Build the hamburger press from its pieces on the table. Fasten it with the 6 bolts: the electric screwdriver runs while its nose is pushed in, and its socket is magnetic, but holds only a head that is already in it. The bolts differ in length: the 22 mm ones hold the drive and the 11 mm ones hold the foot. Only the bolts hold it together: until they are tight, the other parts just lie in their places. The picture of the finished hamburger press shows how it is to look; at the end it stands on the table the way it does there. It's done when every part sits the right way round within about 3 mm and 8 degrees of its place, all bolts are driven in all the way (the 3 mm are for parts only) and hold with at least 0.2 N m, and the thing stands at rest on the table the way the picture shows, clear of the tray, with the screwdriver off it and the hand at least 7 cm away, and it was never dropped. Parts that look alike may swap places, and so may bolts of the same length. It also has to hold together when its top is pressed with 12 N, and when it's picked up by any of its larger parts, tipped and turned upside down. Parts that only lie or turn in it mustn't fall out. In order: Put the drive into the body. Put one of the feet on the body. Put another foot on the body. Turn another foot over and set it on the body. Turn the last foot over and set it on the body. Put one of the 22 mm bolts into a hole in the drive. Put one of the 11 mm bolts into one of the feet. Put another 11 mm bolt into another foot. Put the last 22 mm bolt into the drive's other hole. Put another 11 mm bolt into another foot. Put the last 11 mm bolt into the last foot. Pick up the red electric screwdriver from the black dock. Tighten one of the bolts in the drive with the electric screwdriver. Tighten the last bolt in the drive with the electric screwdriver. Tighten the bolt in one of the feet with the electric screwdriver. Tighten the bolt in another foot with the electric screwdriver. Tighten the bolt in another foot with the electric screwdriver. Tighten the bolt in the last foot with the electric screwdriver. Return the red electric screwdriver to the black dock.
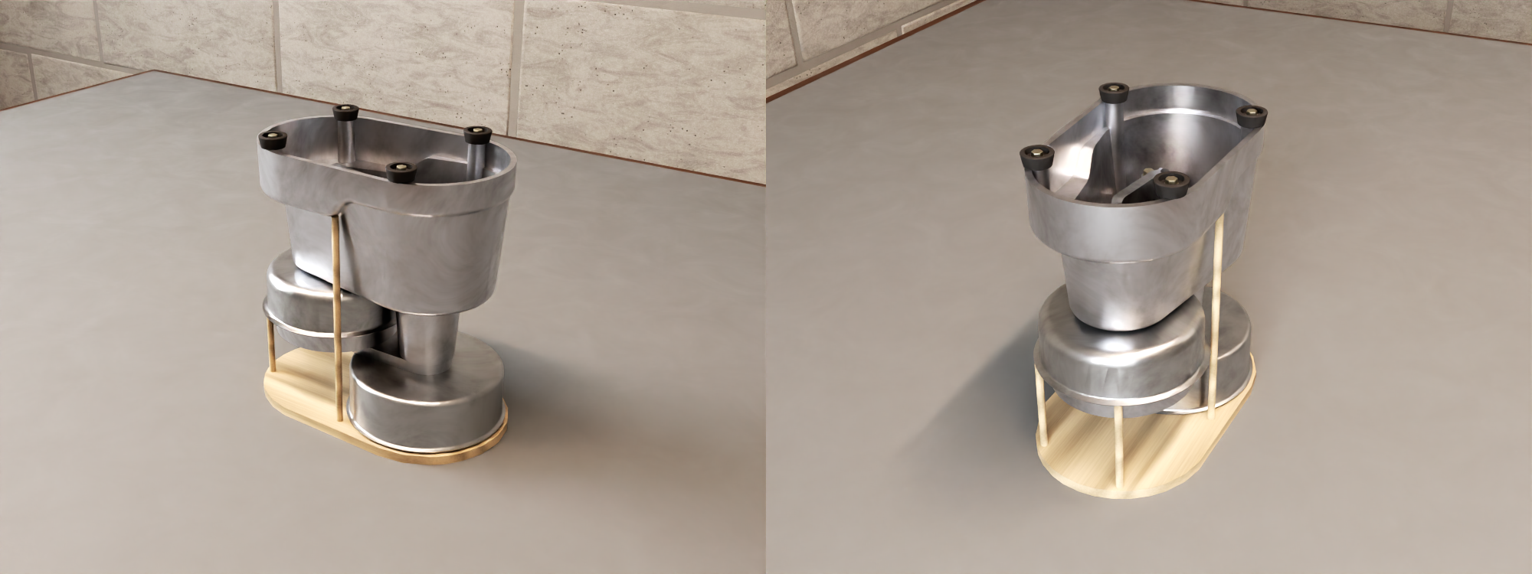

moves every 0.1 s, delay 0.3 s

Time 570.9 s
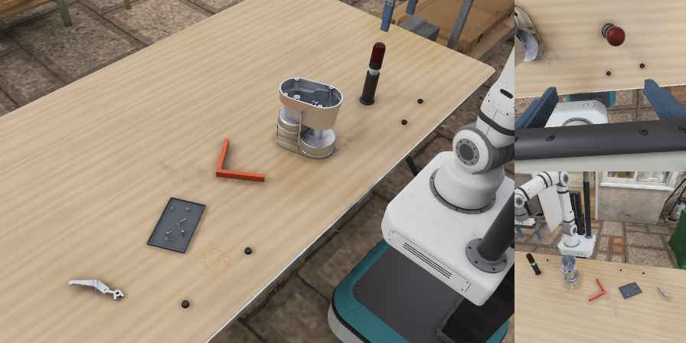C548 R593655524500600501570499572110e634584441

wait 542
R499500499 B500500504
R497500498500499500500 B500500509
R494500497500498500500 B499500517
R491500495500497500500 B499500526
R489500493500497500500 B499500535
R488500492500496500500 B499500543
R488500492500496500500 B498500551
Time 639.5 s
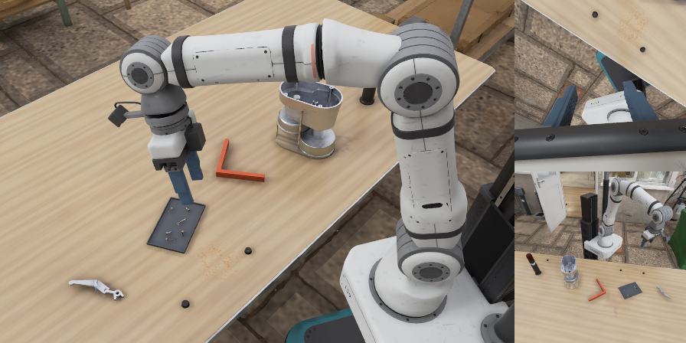C548 R471656379521595475518521596054e549591377

R457531496492517491500
R458534497492516491500
R459536497492516491500
R461538497492516491500
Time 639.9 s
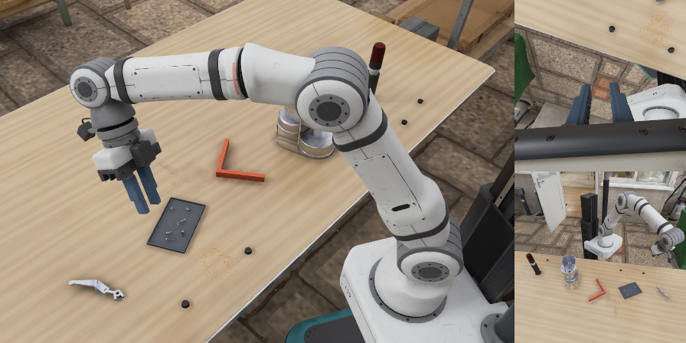C548 R453665377527588460543526586023e525604383

R462539497493516491500
R465540497493516491500
R468542497492516491500
R472545497492517491500
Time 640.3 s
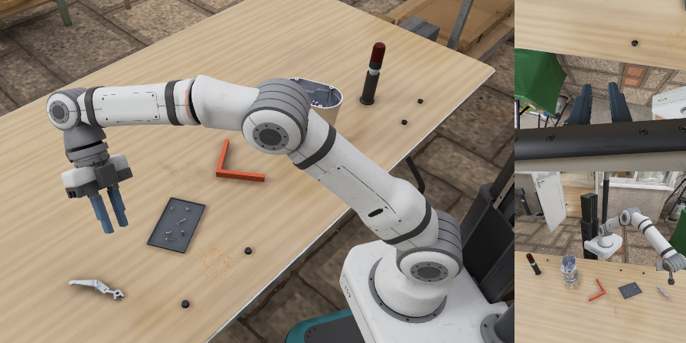C548 R433682375527577442569527568020e507622388

R476547497492517491500
R482547499493516492500
R489546500494514493500
R495535500496509495500
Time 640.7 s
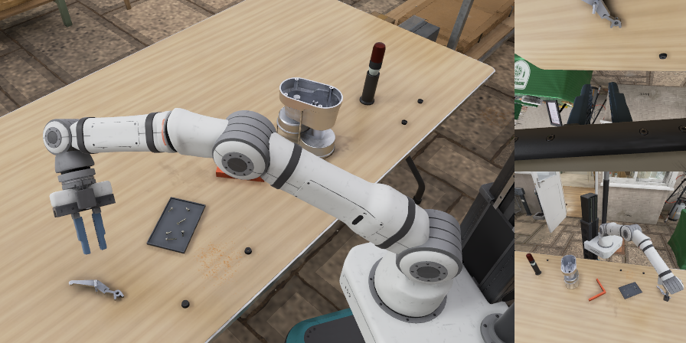C548 R420700374522566428586522547020e495643393

R498522500498505498500
R499509500
R500502500500501500500
R500500500
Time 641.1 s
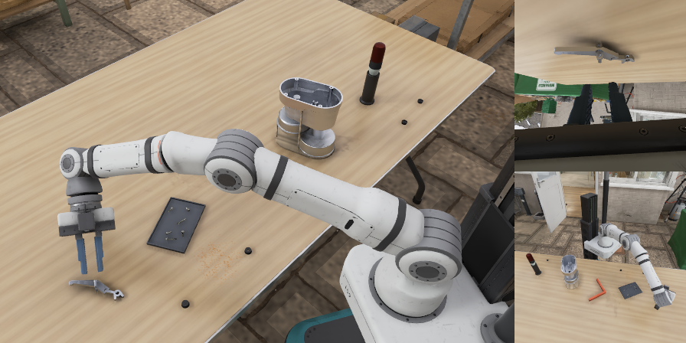C548 R415718373515557419595515528020e491656397

hold
hold
hold
hold
hold
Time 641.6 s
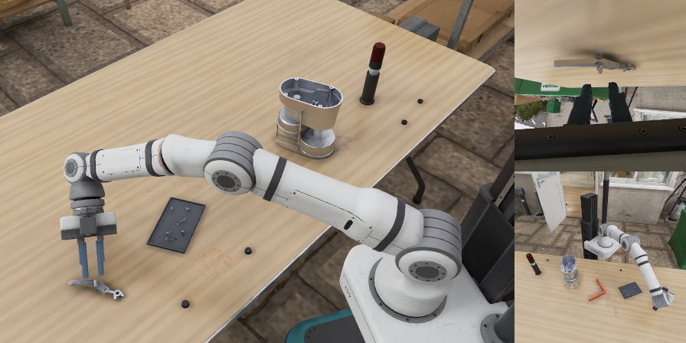C548 R414721373513557419596514526020e490656397

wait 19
R500502499
R500505498500500499500
R500509497
R499512497500500499500
R500512498
R500510499
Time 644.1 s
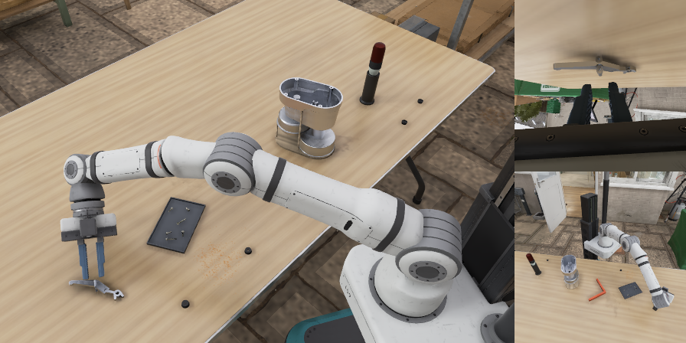C548 R414722373514557419596514526020e490657397

R500506500
R500503500500500500480
hold
hold
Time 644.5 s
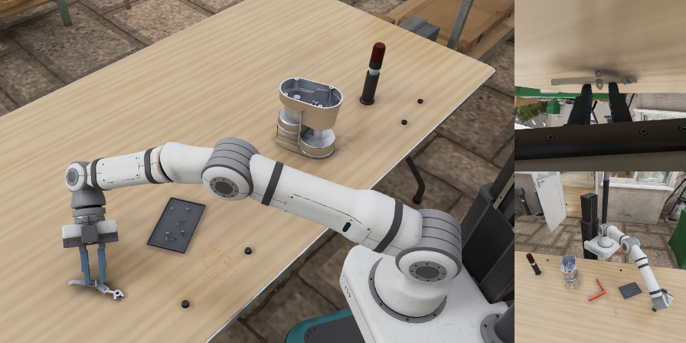C548 R414727372514557419596513526020e489660397

hold
hold
hold
hold
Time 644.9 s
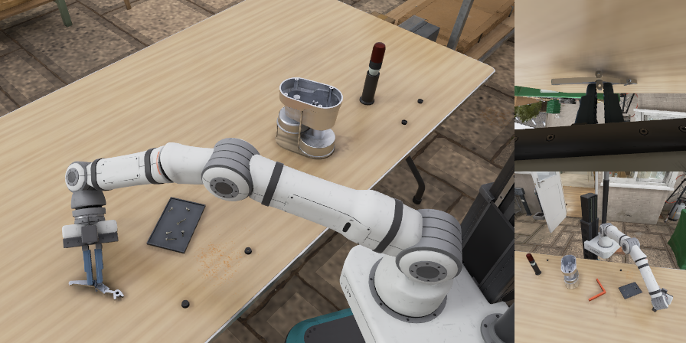C548 R414727372514557419596513526008e489661397

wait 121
R500501500
R501497500
R501492500502499500500
R500485500504499500500
R499485499511498499500
R499491499520496499500
R499495497526495499500
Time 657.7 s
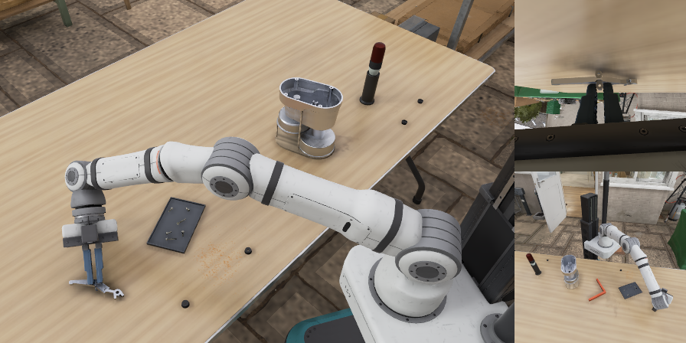C548 R414726372514557419596513526008e489659396

R500498497529494499500
R501499496530494499500
R500500496531494499500
R500501497531494498500
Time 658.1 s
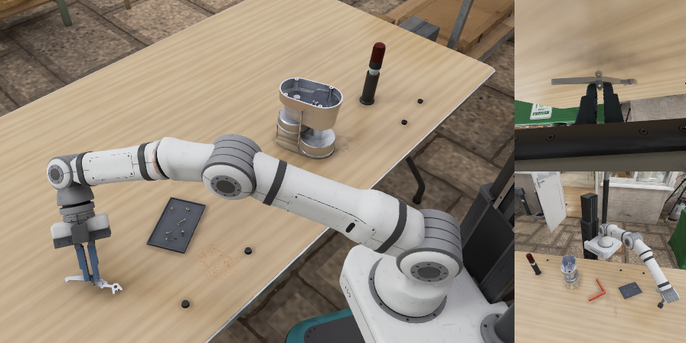C548 R414721372518572433595506532008e490652390

R500501497531494498500
R500501497530494499500
R500501496530494499500
R501502496531494499500
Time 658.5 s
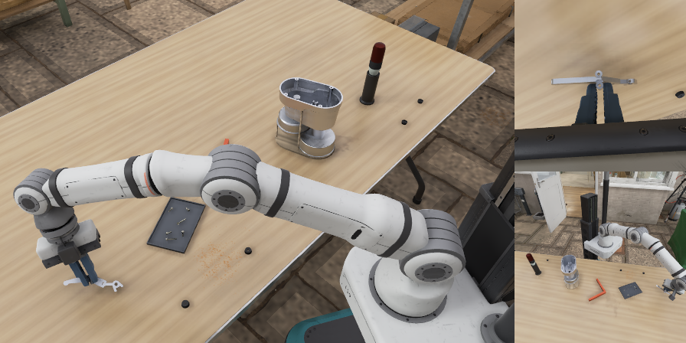C548 R414721371523593472592489539008e490647377

R501503496531494499500
R501503497530494498500
R501505498530494498500
R501508498526495499500
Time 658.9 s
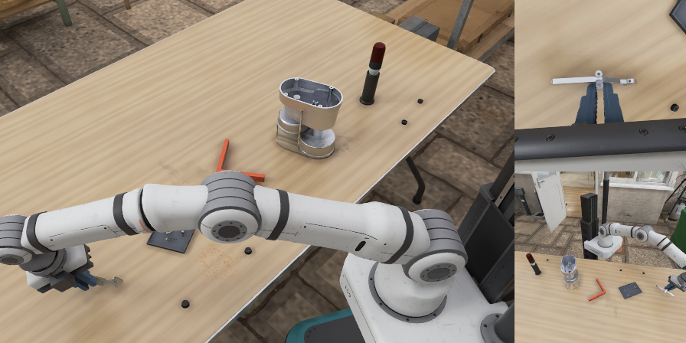C548 R413721369525594522588468536008e489649363

R501509498519497499500
R501510500510498499500
R500511500504499500500
R501508499
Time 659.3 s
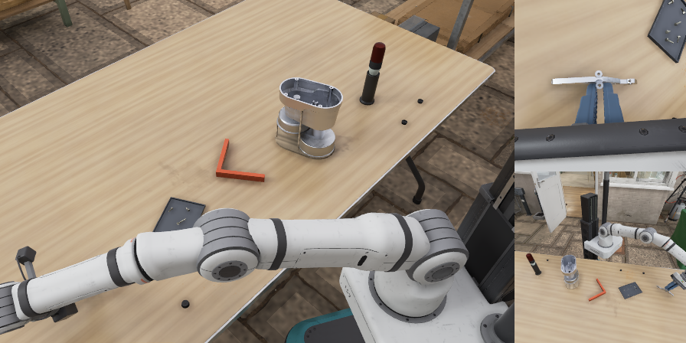C548 R414723367523576560584453527008e488658351

R500506499
R500503500
hold
R501501500
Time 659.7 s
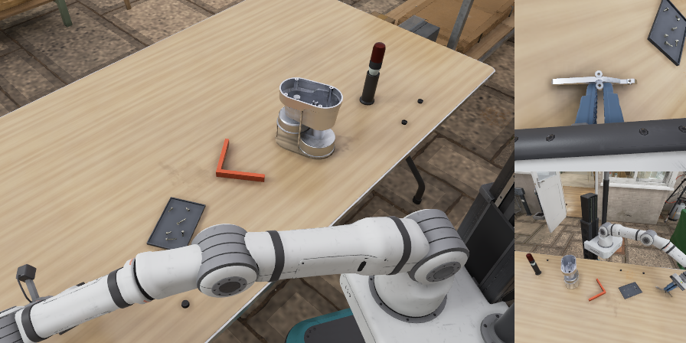C548 R414727367522570568584451524008e488663348

hold
hold
hold
R500500501
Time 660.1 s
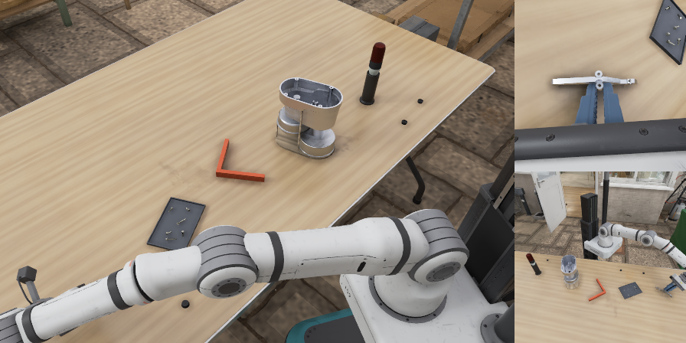C548 R414728367522570568584451524008e488663348

hold
hold
R500500500500500500514
R500500500500500500504
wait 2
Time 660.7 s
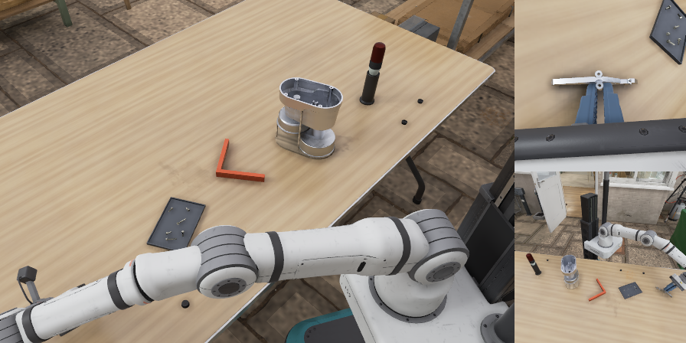C548 R414728367522570568584451524008e488663348

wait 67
R499498498
R499494496
R498490494
R498486494499498499516
